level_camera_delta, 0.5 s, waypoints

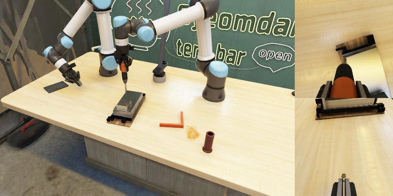R -462 727 1320, 67 66 -33, -44 0 -90, 2. L -143 583 1250, 2 100 1, 82 -1 -57, 35. Camera 811, 0 54 84, 100 0 0

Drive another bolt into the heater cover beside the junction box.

R589486485482499463498 L501505500500499500490
